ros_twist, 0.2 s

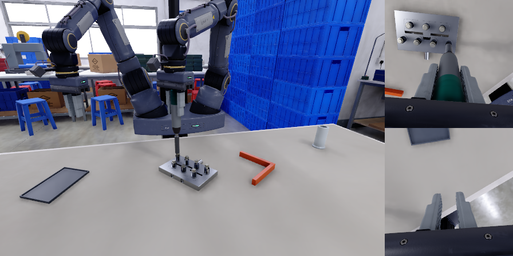R 332 -400 174, 0 -1 -100, -50 -87 1, 20. L 451 -77 195, 1 0 -100, -78 -63 -1, 31. Base. Camera 1046 -164 369, -91 22 -36, 23 97 0

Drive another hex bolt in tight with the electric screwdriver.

right_twist: {linear: {x: 0.000, y: 0.000, z: 0.000}, angular: {x: 0.00, y: 0.00, z: 0.00}}
right_gripper: {position: 0.020}
left_twist: {linear: {x: 0.000, y: -0.001, z: -0.006}, angular: {x: 0.00, y: 0.00, z: 0.00}}
left_gripper: {position: 0.000}
cmd_vel: {linear: {x: 0.000, y: 0.000}, angular: {z: 0.00}}
